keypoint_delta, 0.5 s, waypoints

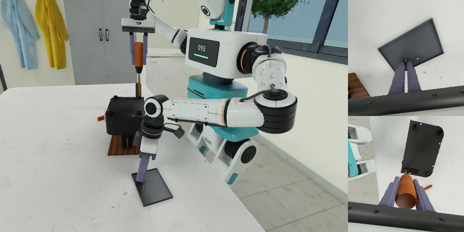R -141 160 896, 0 100 0, -98 0 -20, 36. L -82 473 541, -19 98 -2, 8 0 -100, 7. Base. Camera 1257, 3 41 91, 100 -6 0

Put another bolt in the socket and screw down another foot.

R501503501464500481535499516 L501509500495500505495500491 B500500500
